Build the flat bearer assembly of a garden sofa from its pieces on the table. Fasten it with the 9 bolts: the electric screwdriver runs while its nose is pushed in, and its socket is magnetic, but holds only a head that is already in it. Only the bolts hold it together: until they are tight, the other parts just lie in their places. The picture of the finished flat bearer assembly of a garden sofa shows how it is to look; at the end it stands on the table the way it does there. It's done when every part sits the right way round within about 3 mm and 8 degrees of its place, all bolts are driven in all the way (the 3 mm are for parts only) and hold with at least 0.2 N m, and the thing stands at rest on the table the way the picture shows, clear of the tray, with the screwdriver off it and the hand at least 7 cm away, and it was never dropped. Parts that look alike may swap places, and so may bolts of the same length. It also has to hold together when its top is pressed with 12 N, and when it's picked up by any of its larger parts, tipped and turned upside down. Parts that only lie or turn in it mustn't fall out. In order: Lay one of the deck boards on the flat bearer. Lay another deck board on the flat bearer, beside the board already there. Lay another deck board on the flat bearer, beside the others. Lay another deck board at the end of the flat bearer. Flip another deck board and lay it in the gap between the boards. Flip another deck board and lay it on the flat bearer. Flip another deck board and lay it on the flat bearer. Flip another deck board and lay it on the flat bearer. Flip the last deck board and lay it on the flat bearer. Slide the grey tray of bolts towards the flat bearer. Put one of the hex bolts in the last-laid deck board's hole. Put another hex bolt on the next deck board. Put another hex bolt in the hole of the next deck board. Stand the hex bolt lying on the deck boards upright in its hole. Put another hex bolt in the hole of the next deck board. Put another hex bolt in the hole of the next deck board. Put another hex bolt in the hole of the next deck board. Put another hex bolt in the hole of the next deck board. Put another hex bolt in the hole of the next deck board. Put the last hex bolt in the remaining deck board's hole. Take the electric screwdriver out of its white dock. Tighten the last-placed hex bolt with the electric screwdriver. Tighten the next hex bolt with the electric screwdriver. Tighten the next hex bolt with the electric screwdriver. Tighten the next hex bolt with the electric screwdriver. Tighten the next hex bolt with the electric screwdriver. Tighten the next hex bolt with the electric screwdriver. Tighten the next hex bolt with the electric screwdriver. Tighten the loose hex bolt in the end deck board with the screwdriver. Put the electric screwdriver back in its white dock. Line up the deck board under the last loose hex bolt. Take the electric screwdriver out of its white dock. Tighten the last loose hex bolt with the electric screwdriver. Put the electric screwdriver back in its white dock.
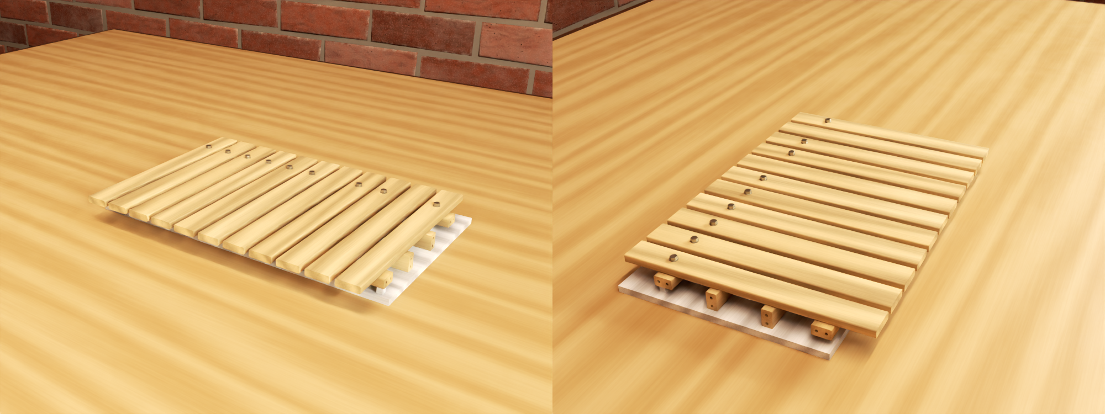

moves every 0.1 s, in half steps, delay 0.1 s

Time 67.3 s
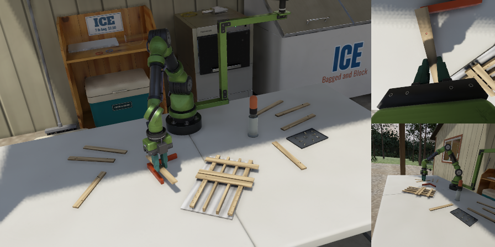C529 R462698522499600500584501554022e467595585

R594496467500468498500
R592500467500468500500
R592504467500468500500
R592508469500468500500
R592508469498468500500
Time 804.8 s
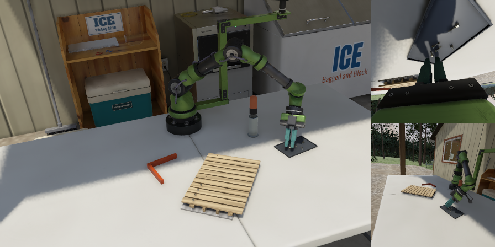C529 R587708560480587455592500460023e535614596

R502492502546500481500
R502498504557500476500
R501502506563500472500e434514415
R501502506565500472500
R504500504565500472500
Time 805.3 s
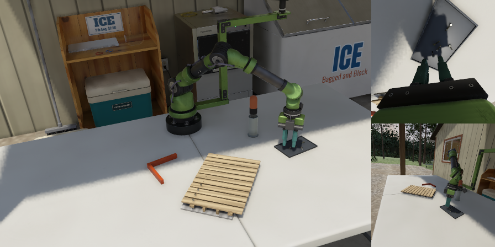C529 R587708561499600499592501460026e523613581

R504498504567500471500
R502498504567500471500
R502496504565500470500
R500494502563500472500e466598442
R500494500559500476500
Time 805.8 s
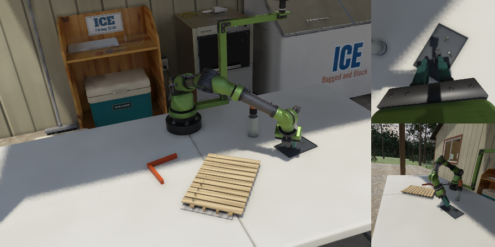C529 R588707562526574562592500461026e507636557

R500496500550500479500
R500496500536500483500
R498496498521500490500
R500498500511500495500
hold
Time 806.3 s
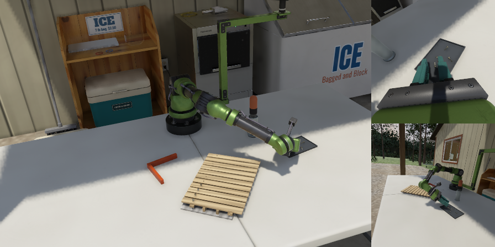C529 R588705562534549580592500461026e506650554

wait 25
R500500500500500500485
R500502500
R500504502
R502506502
R504508504
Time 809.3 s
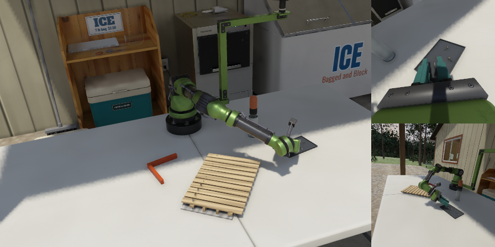C529 R588706562534549580592500461011e506651553

R504510504
R502510504
R502510504
R500508504
R500510502
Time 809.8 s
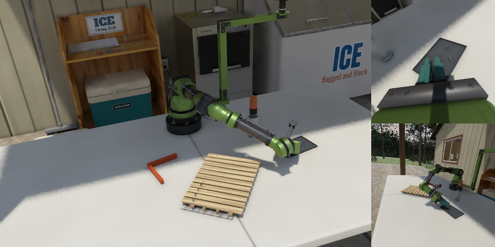C529 R589708563534549580592500461011e507652554

R500512500
R502510500
R500506500
R500504500
hold
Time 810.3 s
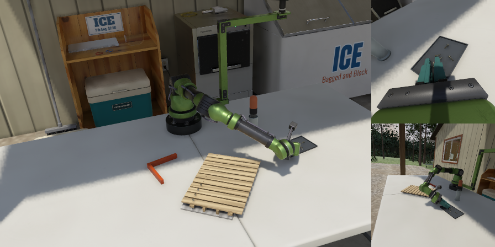C529 R589710563534548581592500461011e507653554

hold
hold
hold
hold
hold
hold
R498504498
hold
R498504498
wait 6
R498504500500500502497
hold
hold
R500504500498500500506
hold
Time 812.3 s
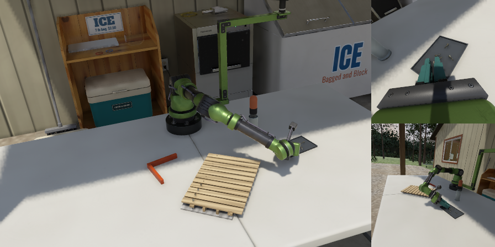C529 R589710563534548581592500461007e507653554

R500504500500500502497
hold
hold
R498504500500500500506
hold
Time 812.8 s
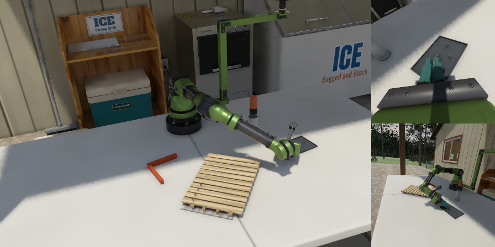C529 R589710563534548581592500461006e507653554

hold
hold
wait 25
R498504500498500502492
R498498500
R498492498
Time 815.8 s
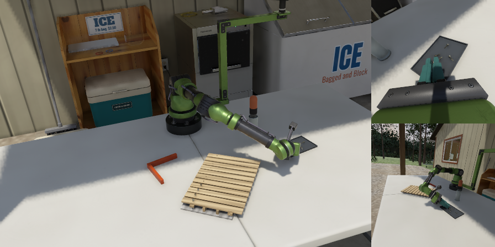C529 R589710563534549580592500461007e507653554

R492482495498504502500
R481474490496510504500
R462472476489518505500
R445472464485526509500
R430474457480536514500e403418506
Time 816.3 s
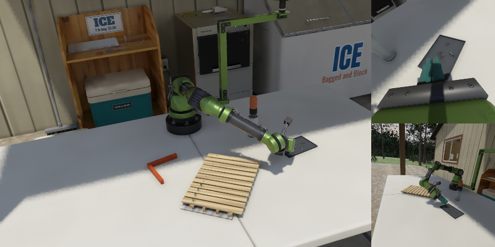C529 R583705559540555573587501452006e499645552

R420478452478540516500
R413478449480542518500
R408480451482544520500
R404482450481544524500
R403486448483542524500
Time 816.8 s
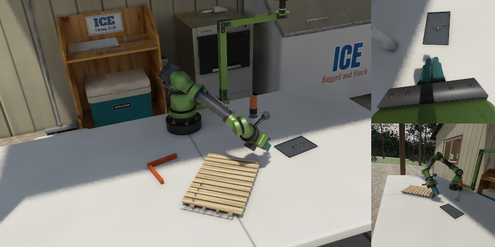C529 R560699546553574542561501421006e475621559

R405488446485542527500e472434558
R405490446487544527500
R403492446491544529500
R401496448493544529500
R398498452495544530500
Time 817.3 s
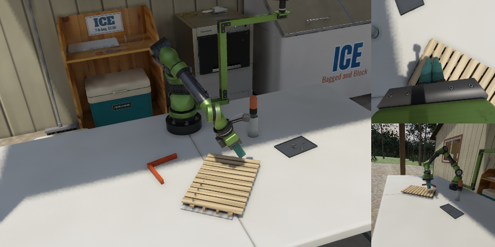C529 R533696531542590511523501403006e469603575

R398500452497546530500
R400504454499546530500e513490511
R400510456503544530500
R407510461503540528500
R421508464504534524500
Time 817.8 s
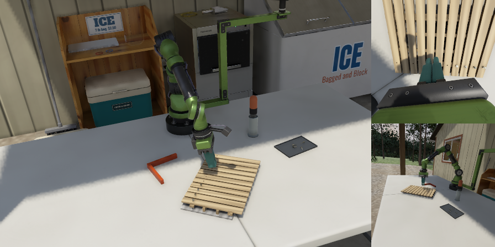C529 R503697517515599497477501403006e473598580

R441506472504526517500
R462504482503516510500
R481502492501508506500
hold
hold
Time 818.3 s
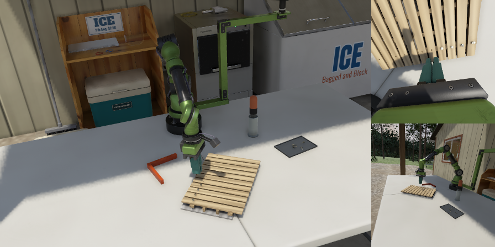C529 R493698513505600498463500407006e474600578

R500500500
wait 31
R504502498502500504500
R508506497505500511500
R515510493508500519500
R521512492511500527500
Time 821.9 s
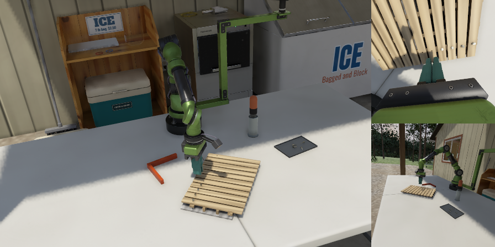C529 R494699512501600500463500407006e476600577

R523514492511500533500
R521514492511500533500
R517512494510502525500
R512510497507500515500
R506510499503500506500
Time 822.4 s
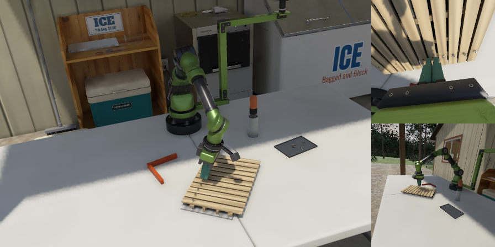C529 R500702510474596511463500407006e491610568

R500510498
R500508500
R500508500
R500508502
R500506502
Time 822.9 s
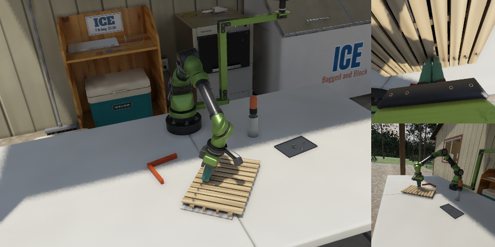C529 R500705510472595511463500407006e492611567

hold
hold
hold
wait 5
R500504500
R500506500
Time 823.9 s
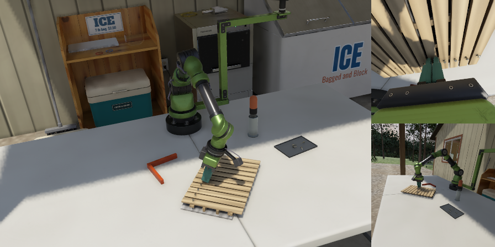C529 R500705510472595511463500407006e492612567

hold
hold
hold
hold
hold
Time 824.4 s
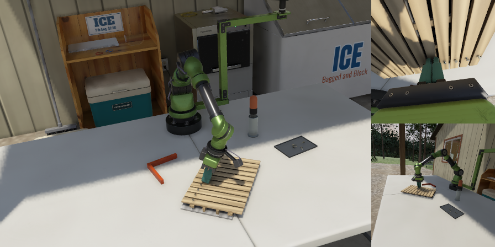C529 R500706510472595511463500407006e492612566

hold
hold
R500500500500500500514
R500500500500500500509
hold
hold
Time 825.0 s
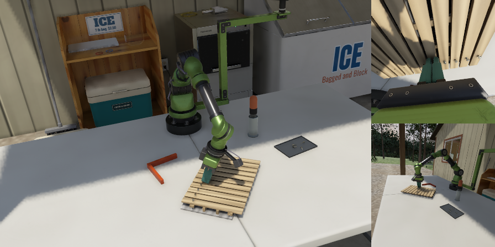C529 R500706510472595511463500407016e492612567

hold
hold
hold
hold
hold
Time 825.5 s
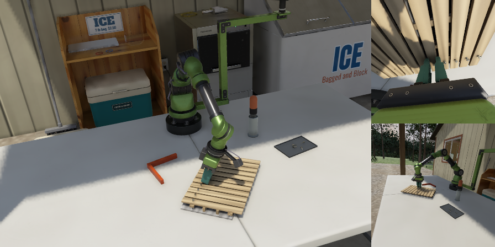C529 R500706510472595511463500407015e492612567

hold
hold
hold
hold
hold
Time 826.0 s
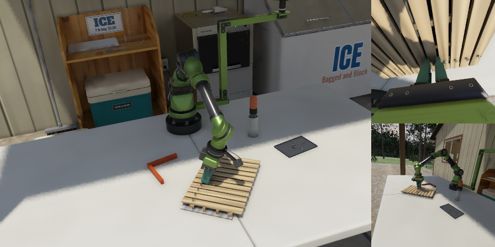C529 R500706510472595511463500407015e492612567

hold
hold
hold
hold
hold
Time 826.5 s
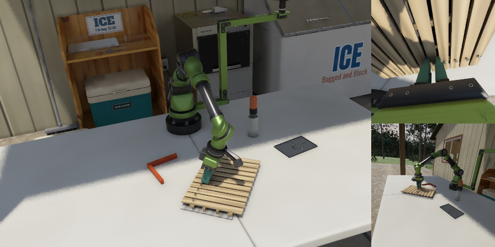C529 R500706510472595511463500407015e492612567

hold
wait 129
R500494500
R504486502500496500511e493494505
R514478505500486498500
R525476511498476496500
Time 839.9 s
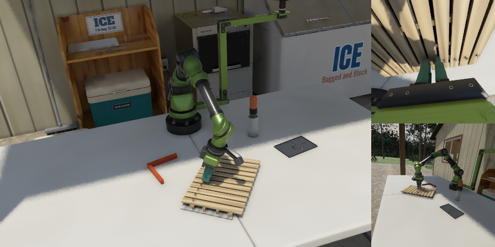C529 R501703511472596510467501406015e491610568

R542476518499460494500
R556482526499444492500
R567488533501432488500
R572494539501426486500
R572496541503424486500
